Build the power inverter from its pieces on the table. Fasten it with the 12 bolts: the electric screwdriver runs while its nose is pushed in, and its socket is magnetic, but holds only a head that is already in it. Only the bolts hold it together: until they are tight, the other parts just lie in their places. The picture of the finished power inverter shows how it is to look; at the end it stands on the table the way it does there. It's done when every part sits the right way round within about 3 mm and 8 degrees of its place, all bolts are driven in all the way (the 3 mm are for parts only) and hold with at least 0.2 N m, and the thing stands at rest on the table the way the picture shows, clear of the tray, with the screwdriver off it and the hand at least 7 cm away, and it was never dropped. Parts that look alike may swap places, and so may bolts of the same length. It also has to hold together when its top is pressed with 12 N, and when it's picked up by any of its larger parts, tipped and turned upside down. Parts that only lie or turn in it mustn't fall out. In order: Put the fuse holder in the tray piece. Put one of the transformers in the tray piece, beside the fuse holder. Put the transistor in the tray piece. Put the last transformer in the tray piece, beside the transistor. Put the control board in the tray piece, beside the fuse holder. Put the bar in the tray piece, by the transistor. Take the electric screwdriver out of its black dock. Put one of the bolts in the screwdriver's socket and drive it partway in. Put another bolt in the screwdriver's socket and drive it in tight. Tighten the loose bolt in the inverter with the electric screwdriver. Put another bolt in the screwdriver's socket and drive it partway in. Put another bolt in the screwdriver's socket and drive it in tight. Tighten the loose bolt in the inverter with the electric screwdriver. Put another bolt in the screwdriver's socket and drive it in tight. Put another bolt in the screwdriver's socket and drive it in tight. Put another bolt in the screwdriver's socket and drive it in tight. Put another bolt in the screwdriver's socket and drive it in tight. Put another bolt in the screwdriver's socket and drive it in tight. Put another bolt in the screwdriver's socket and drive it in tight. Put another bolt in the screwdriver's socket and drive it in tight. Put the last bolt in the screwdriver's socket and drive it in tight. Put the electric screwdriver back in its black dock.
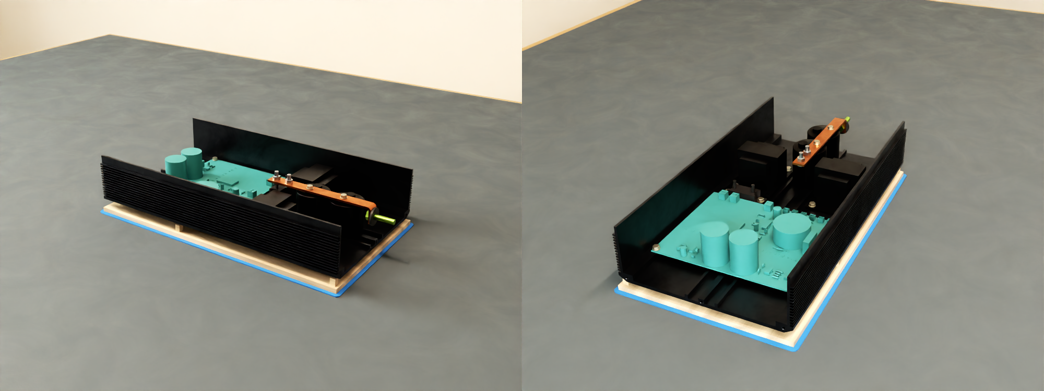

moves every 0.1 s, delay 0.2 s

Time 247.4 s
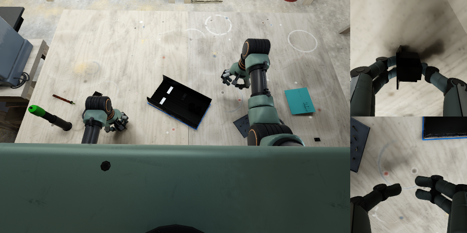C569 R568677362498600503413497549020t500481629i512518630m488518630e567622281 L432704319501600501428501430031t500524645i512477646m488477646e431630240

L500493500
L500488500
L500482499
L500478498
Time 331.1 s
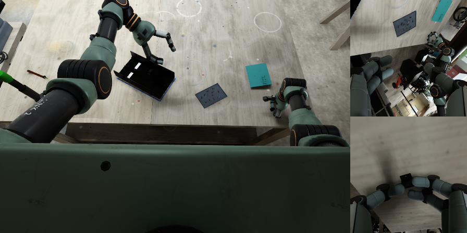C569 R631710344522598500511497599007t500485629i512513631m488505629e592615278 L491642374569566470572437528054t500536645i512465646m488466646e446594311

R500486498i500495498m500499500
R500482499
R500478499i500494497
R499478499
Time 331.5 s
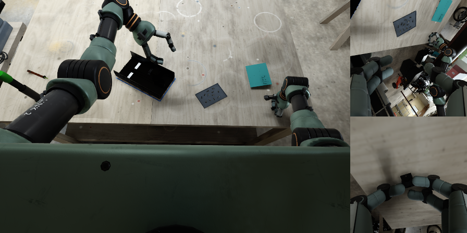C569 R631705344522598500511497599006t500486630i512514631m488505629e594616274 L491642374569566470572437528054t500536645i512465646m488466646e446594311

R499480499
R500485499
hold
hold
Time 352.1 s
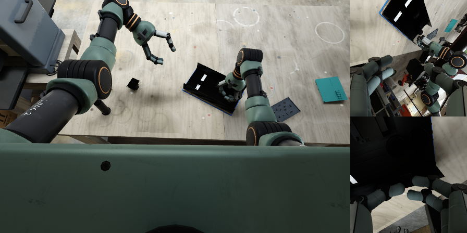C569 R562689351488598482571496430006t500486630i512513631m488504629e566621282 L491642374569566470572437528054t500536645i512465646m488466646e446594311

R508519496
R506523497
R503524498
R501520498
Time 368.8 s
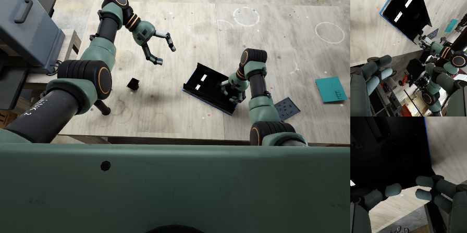C569 R565687350487598482571497430021t500481630i512519631m488518631e568621281 L489643374568567471573437526061t500539645i512462646m488462646e445596310

R499477498 L466524493512506509500
R499485498 L463527493512507511500
R500493498 L463528493512507512500
R500497500 L463528494512508512500
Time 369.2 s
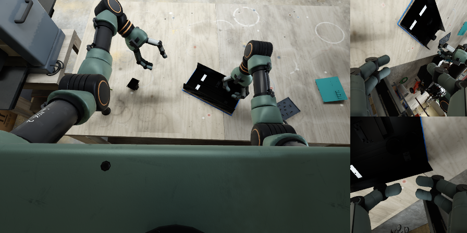C569 R565677350487598482571497430021t500481630i512519631m488518631e569621280 L476652372557579478582444512063t500541645i512461646m488460646e442604304

L464528494511509513500
R500499499 L464528494511510514500
L464528494510511514500
L465527494509512514500
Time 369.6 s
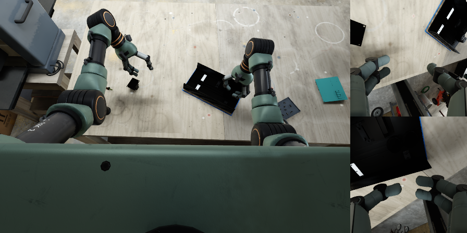C569 R565677350487597482571496430021t500481630i512519631m488518631e569621281 L460665370539591486591460492063t500541645i512460646m488460646e438611296

L464528494508513515500
L464527495508512515500
L467524496507511513500
L471520496505511512500
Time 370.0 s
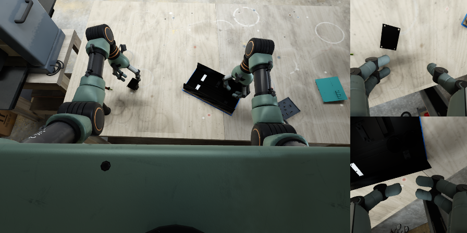C569 R565676350487597482571496430021t500481630i512519631m488518631e569621281 L443678368517598494594482471063t500541645i512460646m488460646e436615291

L480514497503508509500
L489508497502504505500
L496502498
L499500498501500501500
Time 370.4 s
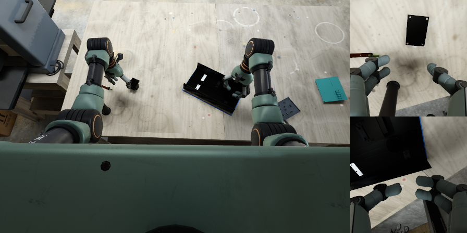C569 R565676350487598482571496430021t500481630i512519631m488518631e569621281 L432686367501600499591498458063t500541645i512460646m488460646e435617288

hold
hold
hold
B501498500
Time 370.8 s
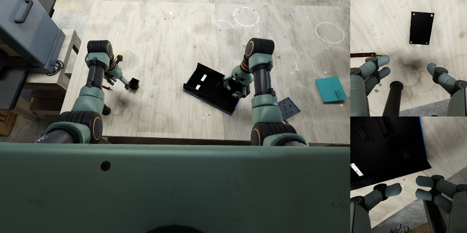C569 R565676350487598482571496430021t500481630i512519631m488518631e569621281 L431687367500600500590500457063t500541645i512460646m488460646e435618287

B508491500
B518480499
B524472499
B524472499
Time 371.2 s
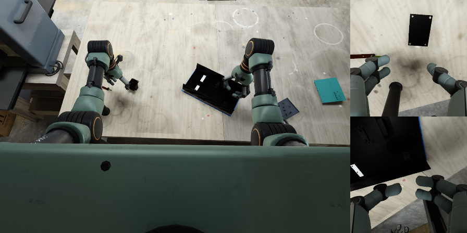C568 R566676351488598482571496430021t500481630i512519631m488518631e571621283 L433687368500600500590500457063t500541645i512460646m488460646e437618290

B516482499
hold
hold
hold
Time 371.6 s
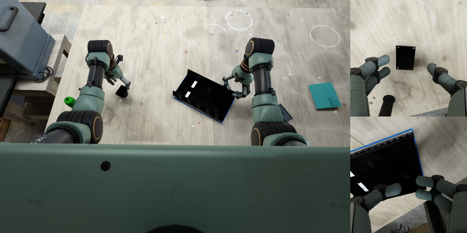C569 R564678348486597481571497430021t500481630i512519631m488518631e565621277 L430687365499600499590501457063t500541645i512460646m488460646e431618284

hold
hold
R505503504
hold
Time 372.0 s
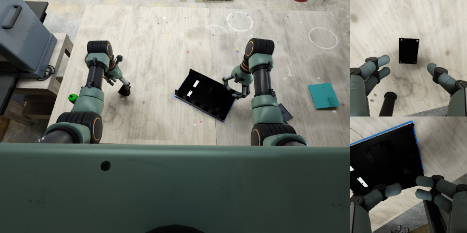C569 R566676351487598482571496430021t500481630i512519631m488518631e570621282 L432687368500600500590500457063t500541645i512460646m488460646e436618289

hold
hold
hold
L500499499
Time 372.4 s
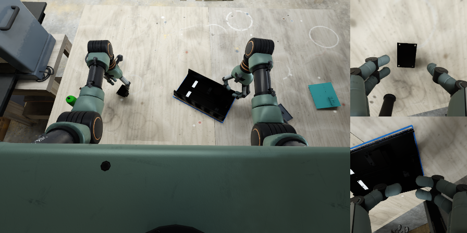C569 R565676350487598482571497430021t500481630i512519631m488518631e569621280 L432687367500600500590500457063t500541645i512460646m488460646e435618287

hold
hold
hold
hold
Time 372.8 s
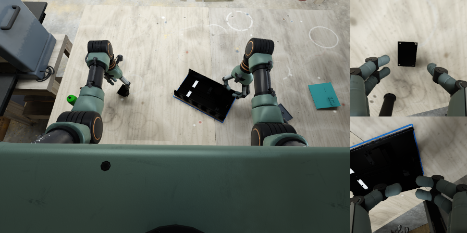C569 R565677350487597482571496430021t500481630i512519631m488518631e569621281 L431687367500600500590500457063t500541645i512460646m488460646e435618287

hold
L500499499
hold
hold
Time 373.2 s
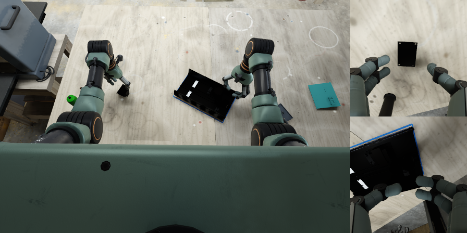C569 R565676350487598482571497430021t500481630i512519631m488518631e569621281 L432687367500600500590500457063t500541645i512460646m488460646e435618287

hold
hold
hold
hold
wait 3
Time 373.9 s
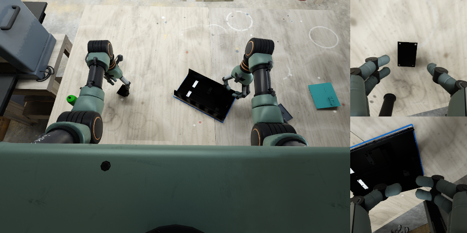C569 R565676350487598482571496430021t500481630i512519631m488518631e569621281 L432687367500600500590500457063t500541645i512460646m488460646e435618287

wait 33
L499503499
L498508499
L498515500
L498520500
L498522500
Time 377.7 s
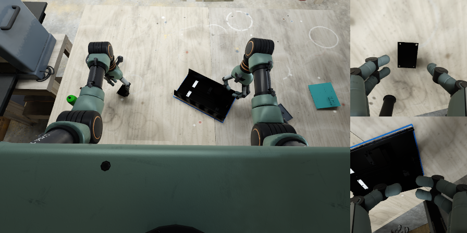C569 R565676350487598482571497430021t500481630i512519631m488518631e569621281 L431691367500600500590500457063t500541645i512460646m488460646e435617289

L498522499501501501500
L499518499
L500513499
L500508499
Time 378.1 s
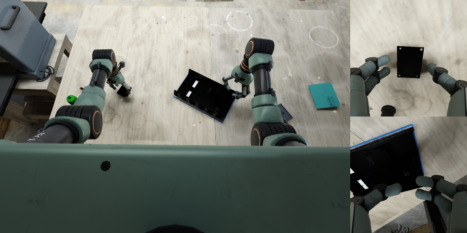C569 R565676350487598482571496430021t500481630i512519631m488518631e569621281 L430700367499600500590501456063t500541645i512460646m488460646e436615292

L500504499
L500501499
hold
hold
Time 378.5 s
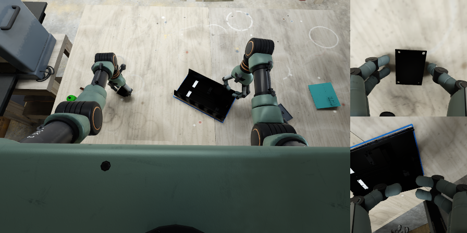C569 R565676350487598482571496430021t500481630i512519631m488518631e569621281 L430703368499600500590501456063t500541645i512460646m488460646e436613293

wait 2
Lt500495500i500505500m500505500
hold
Lt500495500i500505500m500505500
Lt500495500i500505500m500505500
Lt500496500i500505500m500505500
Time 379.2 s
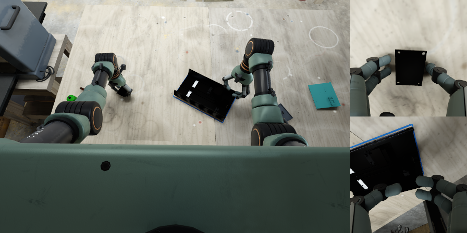C569 R565676350487597482571496430021t500481630i512519631m488518631e569621281 L430703368499600500590501457056t500537645i512464646m488464646e436613293

Lt500495500i500505500m500505500
Lt500496500i500505500m500505500
Lt500501500i500505500m500505500
Lt500501500i500505500m500505500
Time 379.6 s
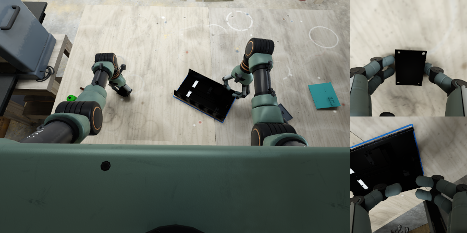C569 R565676350487598482571496430021t500481630i512519631m488518631e569621281 L430703367499600500590501457046t500532645i512470646m488469646e436613293

Li500500501m500505500
Lt500498500i500501500m500501500
Lt500484496i500511497m500510497
L501498498t500471490i500522493m500520493
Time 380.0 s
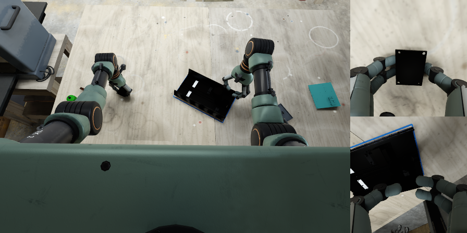C569 R565676350487598482571496430021t500481630i512519631m488518631e569621281 L430703368499600500590501457043t500532645i512473647m488473647e436613293

L500494498t500465485i500527490m500526490
L500488499t500467486
L500483500t500467486i500528490m500528490
L500479499
L500477498
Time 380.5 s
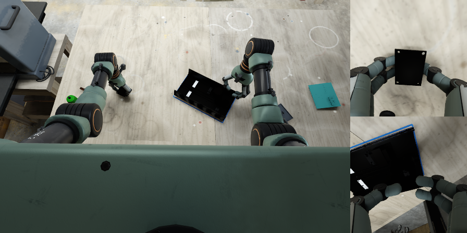C569 R565676350487597482571496430021t500481630i512519631m488518631e569621280 L430701367499600500590501457038t500529644i512474646m488474646e436615291

L500476499m500527490
L500479499
L500483499
L500490499
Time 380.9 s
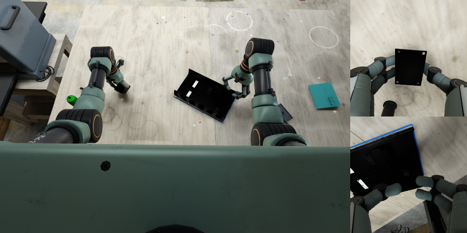C569 R565676350487597482571496430021t500481630i512519631m488518631e569621280 L430692367499600500590501457038t500529644i512474646m488475646e435617288

hold
hold
hold
hold
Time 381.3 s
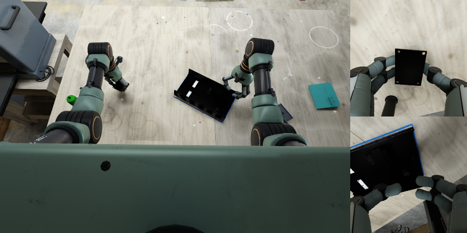C569 R565676350487597482571496430021t500481630i512519631m488518631e569621280 L430689367499600500590501457038t500529644i512474646m488475646e435617288

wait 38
Rt500499500m500501500
Rt500492507i500507507m500508507
Rt500477515i500525515m500526516
Rt500457516i500539516m500539516
Rt500456508i500542508m500542508
Rt500469501
Rt500484498i500518498m500518498
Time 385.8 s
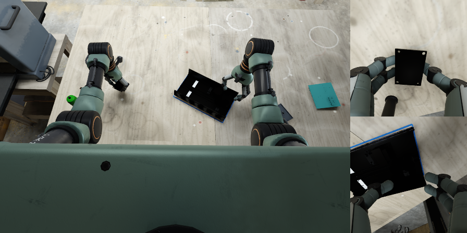C569 R565676350487598482571496430084t500449647i512550648m488549648e569621280 L430689367499600500590501457038t500529644i512474646m488475646e435617288

hold
hold
hold
R499499499500499501500t500505500i500495500m500495500 L502497498500499499500
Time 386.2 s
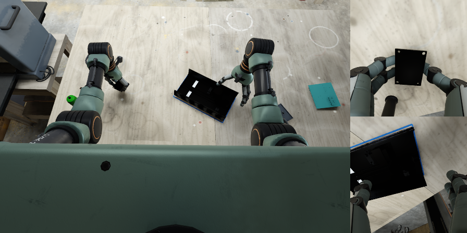C569 R565676350487597482571496430126t500425646i512574647m488574647e569621280 L430689367499600500590501457038t500529644i512474646m488475646e435617288

R497498498500495504500t500512500i500488500m500488500 L507496496498497495500
R493497497501490509500i500489500m500489500 L513494492497494491500
R488496494502483517500t500509499i500490499m500489499 L523490488495489484500
R483495492504477524500t500507499i500489499m500489499 L531487484492485479500m500527489
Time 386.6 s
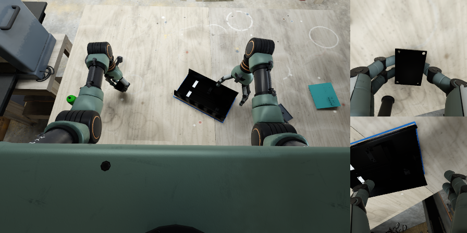C569 R563676350482596481576502435111t500435646i512564647m488563647e570621280 L433689366506600498592493461038t500529644i512474646m488475646e434617287

R478494491506474529500t500506500i500489500m500489500 L537485481489483475500i500528489
R476494490509473531500t500506500i500488500m500488500 L540484479487481473500i500530489m500521492
R475494491512475533500t500507500i500487500m500487500 L541484479485481472500
R474494491515477534500t500508500i500488500m500489500 L542484478483481472500
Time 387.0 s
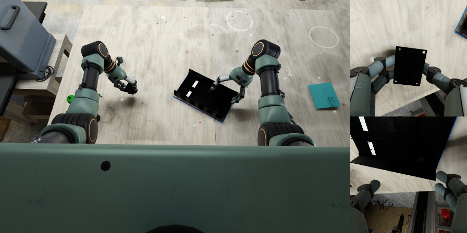C569 R554674347453585476587539468090t500443646i512551647m488550647e574620280 L449684358541591490590458488035t500528644i512474647m488479645e431619285

R473494491518481534500t500508500i500495500m500495500 L541485478481482473500
R472495490521484534500t500509500i500496500m500497500 L541486478480482473500i500530488
R471497489524488534500t500509500m500498500 L542487479480483474500
R470497489526493534500t500501500i500496500m500496500 L543487479479484474500
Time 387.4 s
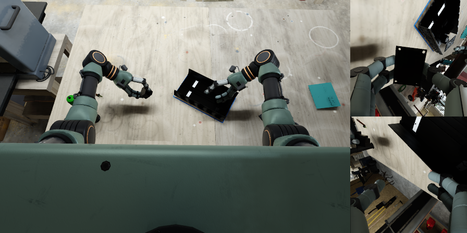C569 R541672343423559476559581508071t500453646i512541647m488541646e577621279 L468677349577562485564428526035t500528644i512473647m488479645e430621280

R469496489528498532500t500513498i500487498m500486498 L542486478477485473500
R470495489529502530500t500525495i500479496m500479496 L541486478477487474500
R472496489528505527500t500525495i500483497m500483497 L538488480480489476500
R477497491524507521500t500492502i500511502m500511502 L532490484483491480500
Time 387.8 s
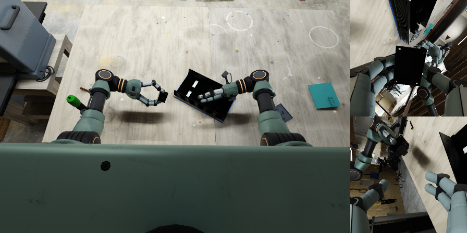C569 R527670339404523488516587546043t500468644i512528645m488528645e574624273 L487671341597524490525425561035t500528644i512473647m488479645e435625273

R484497493516506514500t500483503i500517503 L521493489488494487500
R490498496509504508500 L512494494493497492500
R496498498504502503500 L505496497498499496500
hold
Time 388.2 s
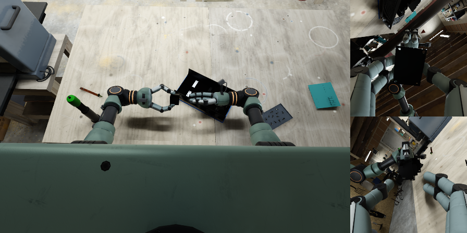C569 R520668337400502500501574567058t500462645i512537647m488537647e571626269 L498668336600502498503435576035t500528644i512473647m488479645e440627269

hold
L499498498500500500500
hold
hold
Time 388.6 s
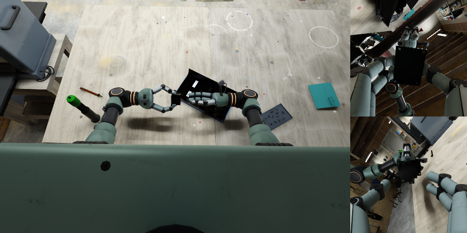C569 R519668337400501500501574567061t500460645i512539647m488539647e571626268 L498668336600501498502435576035t500528644i512473647m488479645e440627268

Lm500520493
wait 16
Li500531487
hold
hold
hold
hold
hold
hold
hold
hold
hold
hold
hold
R498499499
R494498498501501499500
R488498497502502498500
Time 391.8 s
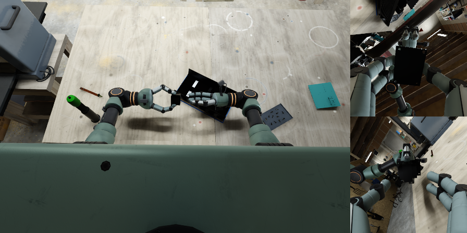C569 R519668337400502500501574567061t500460645i512539647m488539647e570626268 L498668336600501498502435576035t500528644i512473647m488479645e440627268

R482497496503504497500
R479497497503505496500 Lm500519494
R478497499502504497500
R480498500502502498500
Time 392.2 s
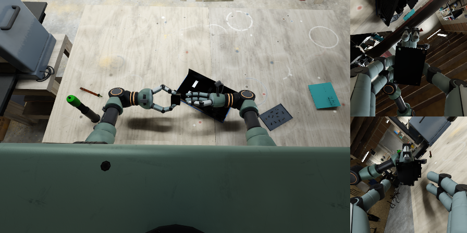C569 R514668336400505505507572569061t500460645i512539647m488539647e567629261 L498668336600501498502435576035t500528644i512473647m488479645e440627268

R484499500501501499500
R488500500
R493500500
R497499499
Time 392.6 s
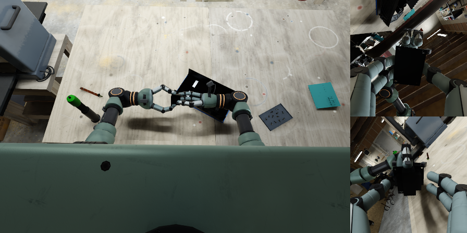C569 R506668337401507508511570571061t500460645i512539647m488539647e562629260 L498668336600501498502435576035t500528644i512473647m488479645e440627268

R499499499
hold
hold
hold
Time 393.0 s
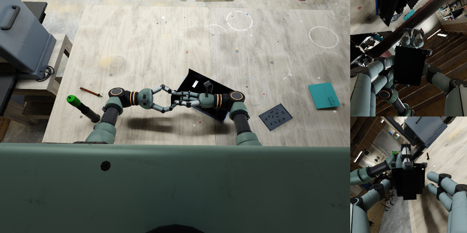C569 R504668337401507508511570570061t500460645i512539647m488539647e561629260 L498668336600501498502435576035t500528644i512473647m488479645e440627268

Rt500502500i500498500m500498500
Rt500505500i500495500m500495500
hold
Rt500505500i500495500m500495500
Rt500505500i500495500m500495500
Rt500505500i500495500m500495500
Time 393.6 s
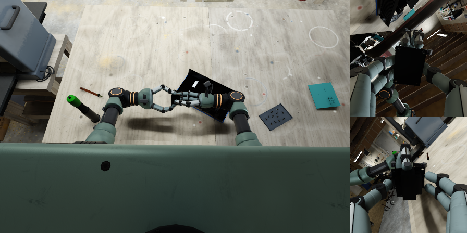C569 R504668337401507508511570570052t500465645i512534647m488534647e561629260 L498668336600501498502435576035t500528644i512473647m488479645e440627268

Rt500505500i500495500m500495500
Rt500504500i500495500m500495500
Rt500504500i500495500m500494500
Rt500501500i500499500m500498500 L500499499
Rt500509498i500493498m500493498
